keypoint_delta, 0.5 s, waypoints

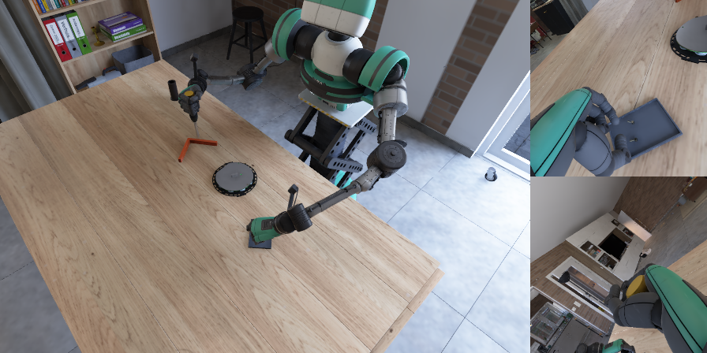R -204 680 906, 62 -10 -77, -78 -9 -62, 0, tips 35 64 103, 20 37 68, 5 36 68, -9 32 63, -22 31 61. L 6 968 596, 1 98 21, 100 1 -7, 6, tips 18 -31 106, 18 -62 108, 6 -43 74, -10 -40 66, -22 -39 60. Base. Camera 1774, 1 75 66, 100 -1 0

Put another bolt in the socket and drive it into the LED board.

R500499500501501500501501500t499502499i500507490m500508492r499512493l501510487 L502519494507500498498501500t500500500i500500500m500500500r500501499l500500500 B500500500
